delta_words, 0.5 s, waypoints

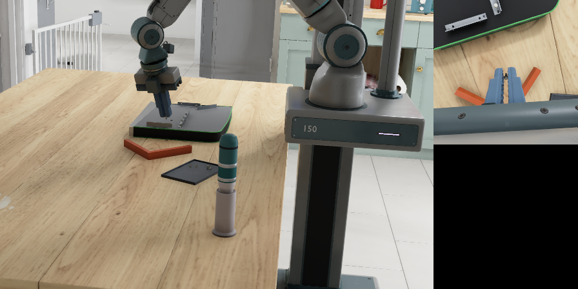R -114 482 1853, 21 95 21, 94 -13 -33, 6. Base. Camera 581, 1 29 96, 100 -4 0

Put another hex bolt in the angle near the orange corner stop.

R left 30 down 10 away 80 tipnear 17 ccw 6 tipleft 9 close 6 B500500500
